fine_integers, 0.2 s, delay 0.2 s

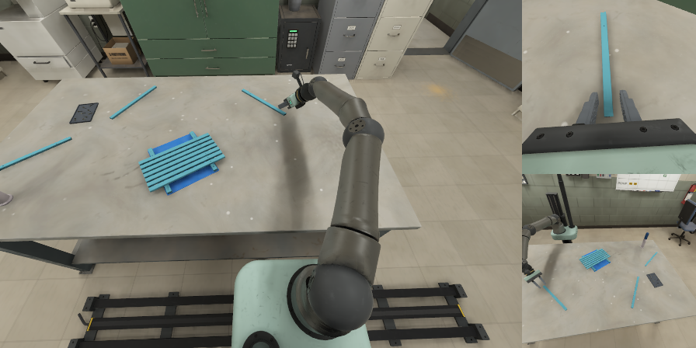R 855 22 53, 49 51 -71, 72 -70 0, 34. Base. Camera 4 149 672, 57 -1 -82, -2 -100 0
85533,2176,5301,-24431,-10324,-10120,3439,0,0,0

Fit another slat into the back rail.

85023,2279,1883,-24529,-10287,-10111,3439,0,0,0
